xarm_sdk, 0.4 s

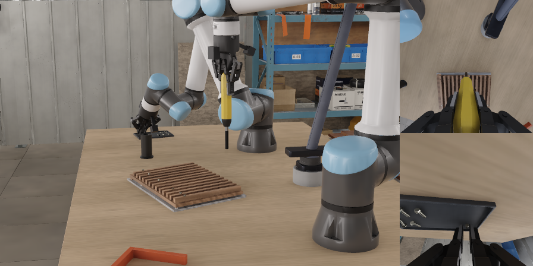R 477 -688 29, 22 -59 -78, 94 34 1, 10. L 251 -38 298, -2 -1 -100, -36 93 0, 29. Camera 569 1569 539, -14 -96 -23, -99 15 0
right.set_servo_cartesian([477.0, -688.4, 29.5, 179.4, 38.7, 109.6])
right.set_gripper_position(102)
left.set_servo_cartesian([251.2, -38.5, 297.6, 179.9, -1.2, -158.8])
left.set_gripper_position(285)

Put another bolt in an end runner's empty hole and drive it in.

right.set_servo_cartesian([476.9, -687.9, 27.5, 179.5, 38.1, 109.6])
right.set_gripper_position(56)
left.set_servo_cartesian([251.2, -38.5, 298.6, 179.9, -1.2, -158.8])
left.set_gripper_position(193)
